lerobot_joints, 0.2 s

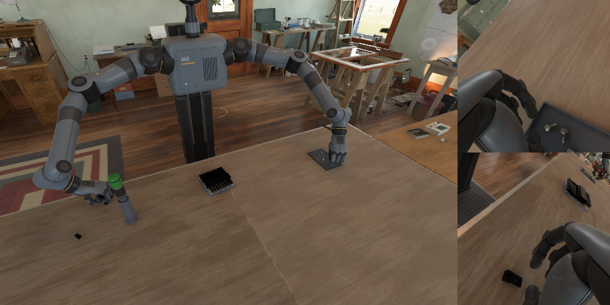R joints 31 78 -55 61 131 -79 -117, 426 -532 28, 0 0 -100, -4 100 0, 11, tips 17 27 108, 26 65 109, 6 44 74, -13 41 67. L joints 43 73 -67 68 123 -33 -49, 595 480 24, 0 -1 -100, -87 49 0, 5, tips 17 -31 108, 25 -61 109, 6 -44 75, -13 -40 67. Torso joints 665. Base. Camera 1181 -288 722, -74 30 -60, 38 92 -2
{"right_j1.pos": 31.4, "right_j2.pos": 78.1, "right_j3.pos": -54.9, "right_j4.pos": 61.2, "right_j5.pos": 131.1, "right_j6.pos": -78.6, "right_j7.pos": -117.3, "right_grip.pos": 11, "right_thumb_x.pos": 16.9, "right_thumb_y.pos": 27.1, "right_thumb_z.pos": 107.9, "right_index_x.pos": 25.6, "right_index_y.pos": 65.1, "right_index_z.pos": 109.0, "right_middle_x.pos": 5.6, "right_middle_y.pos": 43.7, "right_middle_z.pos": 74.4, "right_ring_x.pos": -13.1, "right_ring_y.pos": 40.6, "right_ring_z.pos": 66.6, "left_j1.pos": 43.3, "left_j2.pos": 73.4, "left_j3.pos": -67.3, "left_j4.pos": 67.8, "left_j5.pos": 122.9, "left_j6.pos": -33.3, "left_j7.pos": -49.3, "left_grip.pos": 5, "left_thumb_x.pos": 17.1, "left_thumb_y.pos": -31.4, "left_thumb_z.pos": 107.6, "left_index_x.pos": 25.3, "left_index_y.pos": -61.3, "left_index_z.pos": 109.0, "left_middle_x.pos": 5.6, "left_middle_y.pos": -44.0, "left_middle_z.pos": 74.9, "left_ring_x.pos": -13.1, "left_ring_y.pos": -40.4, "left_ring_z.pos": 66.8, "t1.pos": 665.3, "forward.pos": 0.0, "left.pos": 0.0, "turn_left.pos": 0.0}

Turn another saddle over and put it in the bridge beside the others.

{"right_j1.pos": 28.2, "right_j2.pos": 80.1, "right_j3.pos": -53.0, "right_j4.pos": 63.5, "right_j5.pos": 134.2, "right_j6.pos": -75.7, "right_j7.pos": -121.0, "right_grip.pos": 12, "right_thumb_x.pos": 17.0, "right_thumb_y.pos": 27.0, "right_thumb_z.pos": 108.0, "right_index_x.pos": 25.0, "right_index_y.pos": 65.2, "right_index_z.pos": 109.0, "right_middle_x.pos": 5.6, "right_middle_y.pos": 43.7, "right_middle_z.pos": 73.8, "right_ring_x.pos": -13.2, "right_ring_y.pos": 40.6, "right_ring_z.pos": 66.1, "left_j1.pos": 43.3, "left_j2.pos": 73.6, "left_j3.pos": -67.3, "left_j4.pos": 68.1, "left_j5.pos": 122.9, "left_j6.pos": -33.2, "left_j7.pos": -49.2, "left_grip.pos": 5, "left_thumb_x.pos": 17.2, "left_thumb_y.pos": -31.5, "left_thumb_z.pos": 107.6, "left_index_x.pos": 25.0, "left_index_y.pos": -60.8, "left_index_z.pos": 109.2, "left_middle_x.pos": 5.6, "left_middle_y.pos": -44.1, "left_middle_z.pos": 75.0, "left_ring_x.pos": -13.2, "left_ring_y.pos": -40.4, "left_ring_z.pos": 66.9, "t1.pos": 665.3, "forward.pos": 0.1, "left.pos": 0.0, "turn_left.pos": 0.0}
